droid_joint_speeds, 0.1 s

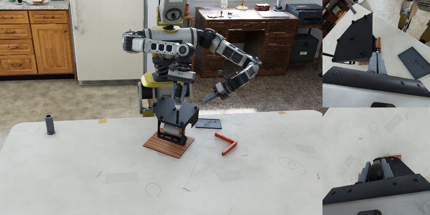R joints 106 7 -95 58 -94 93 -98, 590 -63 333, 28 -17 -94, -53 -85 -1, 30. L joints 57 50 -57 95 -63 80 -115, 418 125 216, -23 -74 -63, -55 64 -55, 2. Torso joints 423. Base. Camera 1886 -377 1037, -85 16 -49, 17 99 3

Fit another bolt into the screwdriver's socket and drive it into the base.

[0.00, 0.01, 0.00, 0.01, 0.00, 0.00, 0.00, 1.00, 0.07, -0.55, 0.01, -0.88, 0.70, 0.09, 1.00, 1.00, 0.000, 0.000, 0.000, 0.00]
